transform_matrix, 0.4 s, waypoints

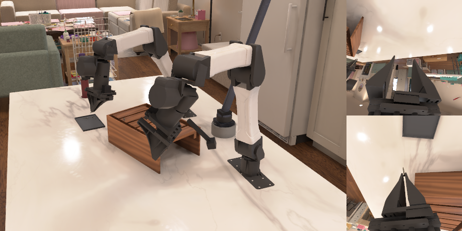R 498 -163 882, 17 9 -98, -92 -35 -19, 6. L 415 396 957, 46 -38 -80, 65 76 0, 45. Camera 699 1231 1443, -33 -86 -40, -93 36 0
right matrix: 0.366 -0.915 0.169 0.498 -0.930 -0.355 0.095 -0.163 -0.027 -0.192 -0.981 0.882; gripper: 0.006
left matrix: -0.612 0.646 0.456 0.415 0.522 0.763 -0.381 0.396 -0.594 0.005 -0.804 0.957; gripper: 0.045

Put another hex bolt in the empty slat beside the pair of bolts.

right matrix: 0.364 -0.931 0.026 0.455 -0.830 -0.311 0.464 -0.042 -0.424 -0.190 -0.886 0.919; gripper: 0.001
left matrix: -0.612 0.645 0.457 0.415 0.522 0.764 -0.379 0.396 -0.594 0.006 -0.805 0.957
